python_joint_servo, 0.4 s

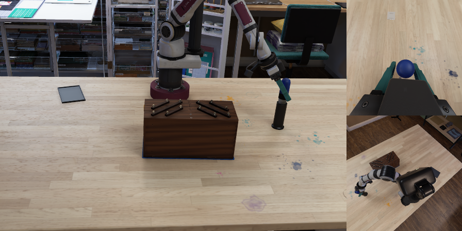R joints -45 30 109 54 28 -100, 283 408 140, 6 56 -83, 100 -9 1, 47. Camera 1669 -161 808, -87 9 -48, 8 100 4
arm.servo_j([-0.788, 0.529, 1.907, 0.942, 0.490, -1.744])
arm.gripper.move(0.047)

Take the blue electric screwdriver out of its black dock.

arm.servo_j([-0.788, 0.544, 1.902, 0.980, 0.488, -1.778])
arm.gripper.move(0.046)
